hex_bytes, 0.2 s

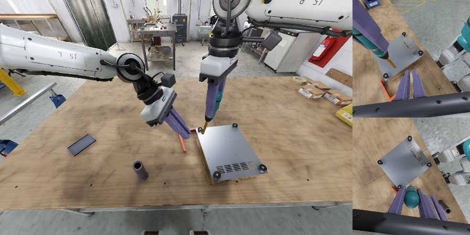R 120 254 294, 7 100 -4, -61 1 -79, 33. L 34 330 250, 57 81 -14, -31 6 -95, 9. Base. Head 0 45. Camera 553, 0 71 71, 100 0 0

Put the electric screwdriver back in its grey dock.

76697F7F57CD7FB9C5FF16B08FB6A97F073B840ECF800800800800800
